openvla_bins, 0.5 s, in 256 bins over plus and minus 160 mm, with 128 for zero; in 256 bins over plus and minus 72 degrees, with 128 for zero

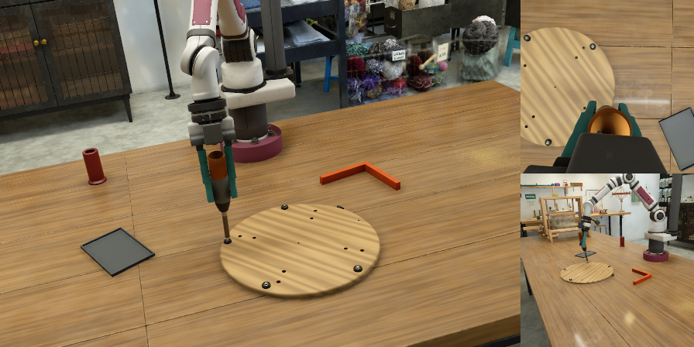R -71 37 1053, 15 97 20, -98 17 -12, 32. Camera 634, -10 -89 -45

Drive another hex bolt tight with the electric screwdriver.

128 129 129 128 128 128 0
